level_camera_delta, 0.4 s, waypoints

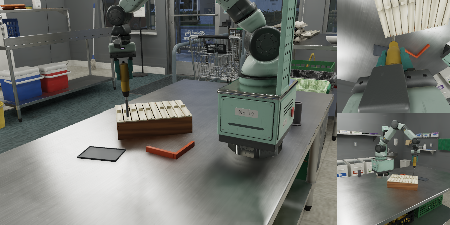R -177 254 1238, 1 100 1, 99 -1 16, 37. Camera 513, -1 31 95, 100 3 0

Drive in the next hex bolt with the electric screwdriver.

R500510500500500500463
